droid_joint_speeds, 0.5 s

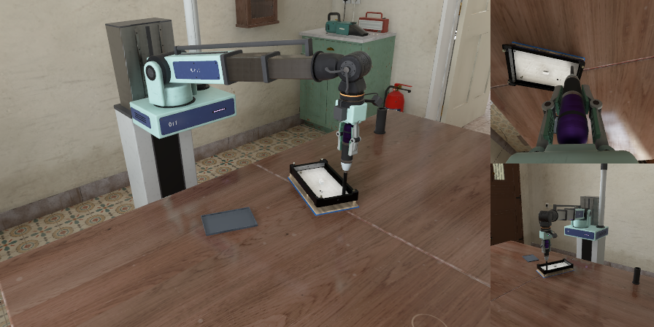R joints -14 96 132 132 0 -97 -67, 746 170 185, -1 -1 -100, 99 -16 0, 32. Torso joints 605. Base. Camera 1396 -669 658, -72 53 -44, 61 79 -5

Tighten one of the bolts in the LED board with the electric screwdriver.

[0.00, 0.00, -0.004, -0.004, 0.00, 0.00, 0.00, 0.76, 0.000, 0.000, 0.000, 0.000]
